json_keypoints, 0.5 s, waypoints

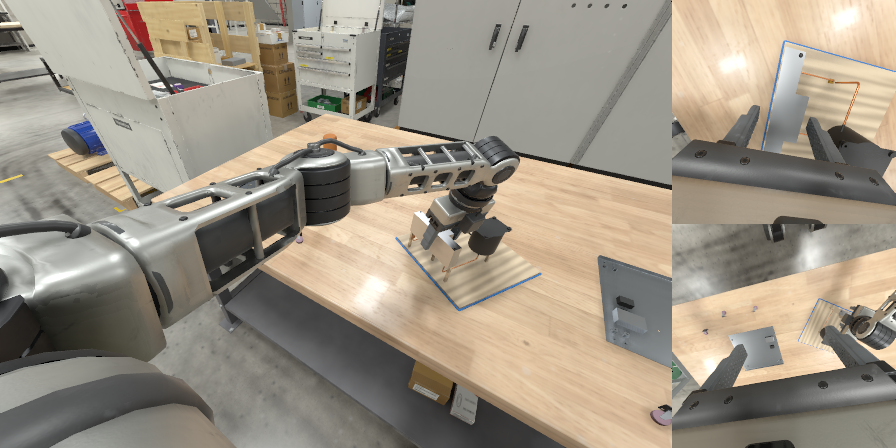R 478 -155 431, 0 0 -100, 0 100 0, 110. L 599 92 94, 12 17 -98, 83 -55 0, 66. Base. Head 33 40. Camera 111 46 500, 64 42 -64, 54 -84 0
{"right": {"points": [477.8, -155.2, 551.1, 477.7, -220.2, 431.0, 477.4, -90.2, 431.1]}, "left": {"points": [585.2, 71.3, 211.2, 635.1, 68.4, 94.0, 563.4, 115.9, 93.8]}, "base": [0.0, 0.0, 0.000], "head": [0.576, 0.700]}

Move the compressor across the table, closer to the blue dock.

{"right": {"points": [477.9, -155.2, 550.7, 477.9, -220.2, 430.7, 477.6, -90.2, 430.8]}, "left": {"points": [588.8, 78.2, 175.3, 637.2, 76.4, 58.1, 568.7, 121.6, 57.8]}, "head": [0.575, 0.699]}
